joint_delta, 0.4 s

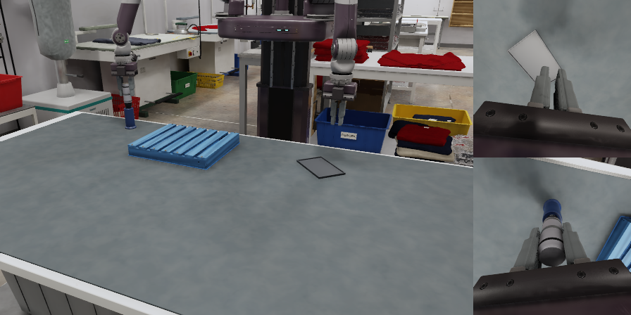R joints 56 58 27 73 -1 22 -74, 303 -544 151, -1 0 -100, -34 94 0, 33. L joints 24 38 53 77 1 11 -25, 371 329 153, 0 0 -100, 1 100 0, 12. Torso joints 887. Base. Camera 1628 515 532, -85 -36 -38, -39 92 0

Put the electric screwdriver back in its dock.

R499512500491500496501467 L500500500500499500500500
